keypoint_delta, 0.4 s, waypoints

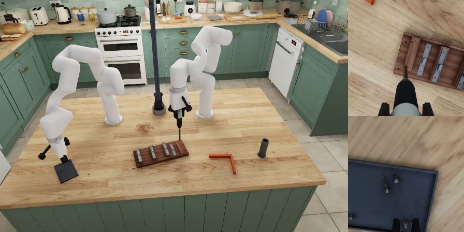R -650 969 930, -1 100 -1, -69 0 72, 11. L 6 774 1065, 1 100 -3, -84 -1 -54, 34. Camera 1028, -2 60 80, 100 3 0

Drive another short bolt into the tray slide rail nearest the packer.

R501518500499500500500500500 L500499500528500518471499482
